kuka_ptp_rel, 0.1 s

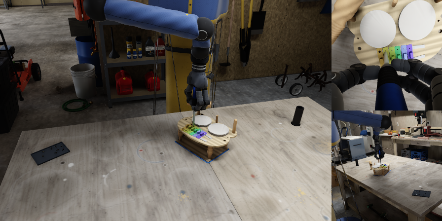R joints 74 3 -101 99 -83 -22 145, 578 172 195, 7 -3 -100, 74 67 4, 14, tips 0 -21 158, 15 16 160, -15 16 160. Torso joints 941. Base. Camera 1640 344 793, -83 -24 -50, -28 96 0

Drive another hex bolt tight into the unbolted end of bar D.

PTP_REL {A1 -0.38, A2 0.06, A3 0.33, A4 -0.13, A5 -0.30, A6 -0.31, A7 -0.16}
GRIP(0.5)
SET_torso({t1 1.1})
